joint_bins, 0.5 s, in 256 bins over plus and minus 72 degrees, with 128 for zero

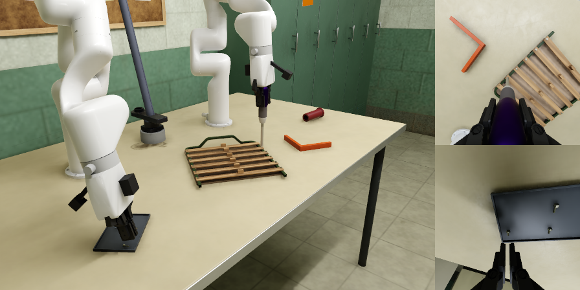R joints 12 17 -30 133 44 27 93, 521 -468 54, 24 11 -96, -54 84 -4, 6. L joints 47 -18 -21 139 -12 55 43, 416 177 204, 8 2 -100, 17 -98 -1, 36. Camera 1127 -812 512, -64 68 -37, 73 68 -2

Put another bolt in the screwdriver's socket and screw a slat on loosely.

128 128 128 128 128 128 128 23 128 128 128 129 128 128 128 0
